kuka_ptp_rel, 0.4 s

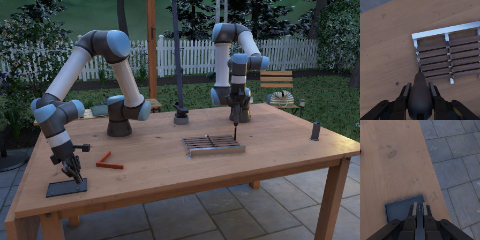R joints -42 27 103 126 70 -119, 636 -646 57, 19 31 -93, 96 -27 10, 9. L joints 16 -10 123 116 90 -4, 404 180 190, 4 -1 -100, -34 -94 -1, 34. Camera 1639 -570 612, -90 31 -32, 32 95 1

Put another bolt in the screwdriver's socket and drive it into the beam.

R: GRIP(9.4)
L: PTP_REL {A1 0.12, A2 0.51, A3 -0.30, A4 0.20, A5 0.00, A6 0.12}
L: GRIP(24.4)
